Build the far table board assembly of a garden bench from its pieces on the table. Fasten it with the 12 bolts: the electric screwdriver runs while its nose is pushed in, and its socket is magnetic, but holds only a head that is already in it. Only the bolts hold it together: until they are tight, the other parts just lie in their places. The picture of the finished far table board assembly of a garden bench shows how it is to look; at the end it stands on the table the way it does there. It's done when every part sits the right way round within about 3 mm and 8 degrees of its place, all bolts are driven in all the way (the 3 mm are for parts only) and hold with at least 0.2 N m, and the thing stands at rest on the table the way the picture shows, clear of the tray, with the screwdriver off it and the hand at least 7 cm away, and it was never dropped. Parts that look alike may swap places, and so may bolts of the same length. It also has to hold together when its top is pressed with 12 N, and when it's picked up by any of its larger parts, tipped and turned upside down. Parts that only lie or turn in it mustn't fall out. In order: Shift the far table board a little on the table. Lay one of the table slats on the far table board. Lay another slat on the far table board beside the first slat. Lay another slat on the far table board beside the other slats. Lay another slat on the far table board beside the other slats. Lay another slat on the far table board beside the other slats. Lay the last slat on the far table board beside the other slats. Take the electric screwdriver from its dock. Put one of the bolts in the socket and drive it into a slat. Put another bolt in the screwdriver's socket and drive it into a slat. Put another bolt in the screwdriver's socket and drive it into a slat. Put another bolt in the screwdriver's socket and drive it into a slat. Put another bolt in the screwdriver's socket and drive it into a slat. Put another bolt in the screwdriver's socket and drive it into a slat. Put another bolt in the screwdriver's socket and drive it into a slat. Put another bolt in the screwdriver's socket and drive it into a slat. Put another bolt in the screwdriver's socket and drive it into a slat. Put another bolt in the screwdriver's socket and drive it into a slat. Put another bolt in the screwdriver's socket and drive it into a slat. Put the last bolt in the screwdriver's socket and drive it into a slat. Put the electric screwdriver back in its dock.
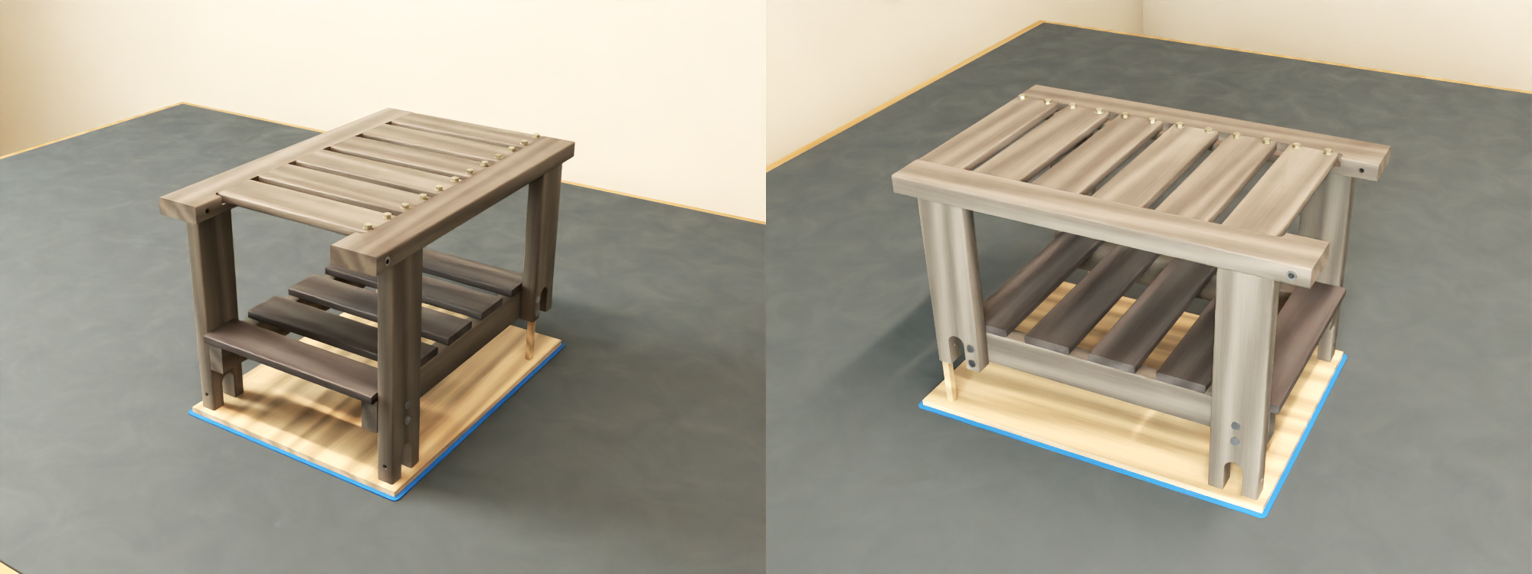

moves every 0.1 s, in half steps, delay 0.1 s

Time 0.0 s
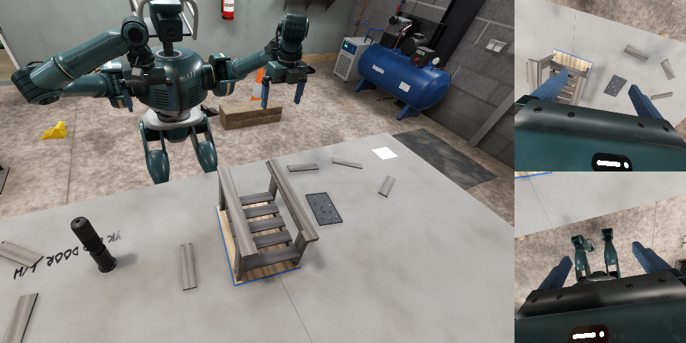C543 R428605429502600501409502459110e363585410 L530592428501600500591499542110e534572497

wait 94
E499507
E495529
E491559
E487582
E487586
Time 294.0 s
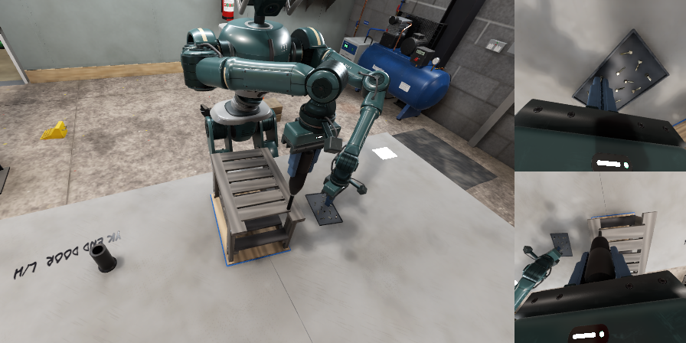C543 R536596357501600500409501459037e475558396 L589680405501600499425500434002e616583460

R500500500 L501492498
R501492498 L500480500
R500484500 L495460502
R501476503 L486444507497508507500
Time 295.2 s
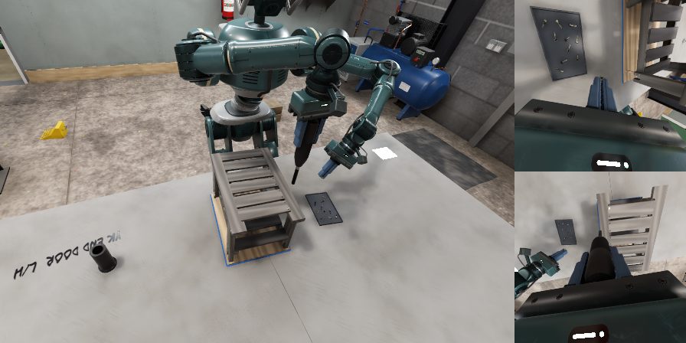C543 R541588377501600500409501459037e471553397 L575649415446580475416449516002e635582488

R521484586 L458434525430550530500
R520482583 L456438524426544528500
R517480584 L453438523422538527500
R515482584 L446440518419530525500
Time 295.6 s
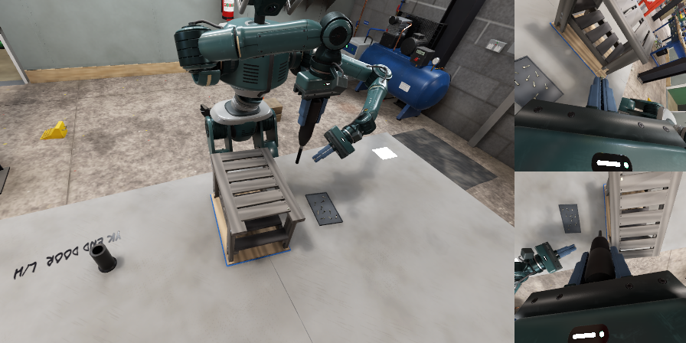C543 R545584395501600501409501459037e471548399 L567636420421549464442457569002e638592504

R518484582e516476514 L439446510418524522500
R517486574 L436458500427516520500
R513494559 L441480491455508513500
R508500541 L453498483480502506500
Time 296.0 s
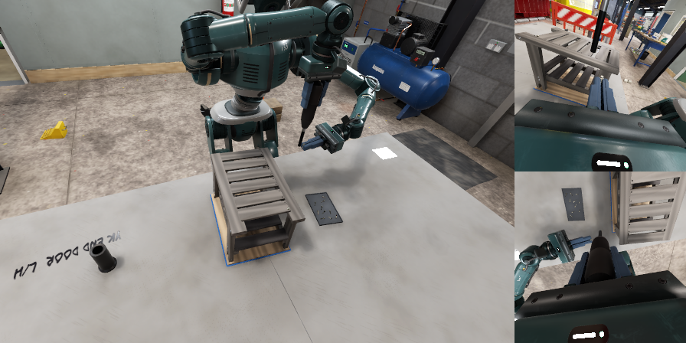C543 R548581413501600500409501459037e475543402 L554627420410514460459496591002e635606510

R503502523 L473502488
R499502506 L491502496
R499502502 L496502500
hold
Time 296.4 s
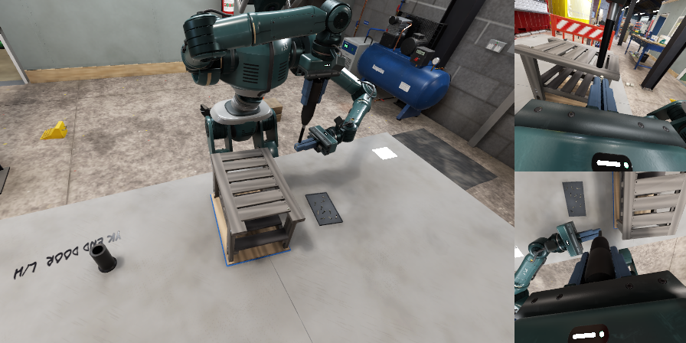C543 R549582417501600501409502459037e476542403 L549627418409511459459500591002e632611506

R498500499
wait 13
L500500500
hold
hold
hold
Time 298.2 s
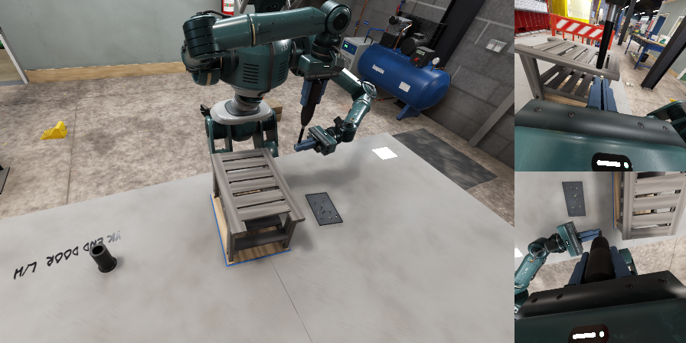C543 R549583417501600501409502459037e476543402 L548627418409511459459500591002e632611506

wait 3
R498500504
R497504507
R496510509
R497514507
R498514505
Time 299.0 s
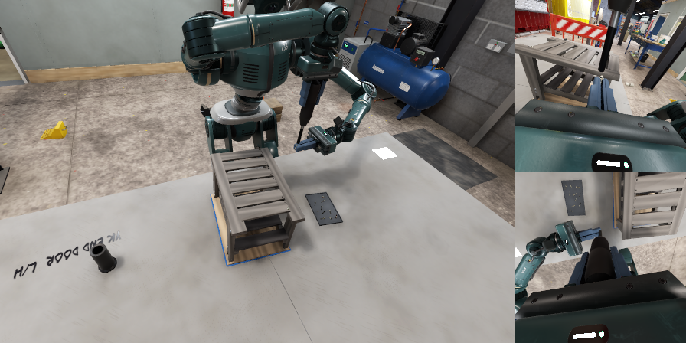C543 R548584418501600501409502459037e476543402 L548627418409511459459500591002e632611506

R498510504
R497508501
R500506500
R500506500
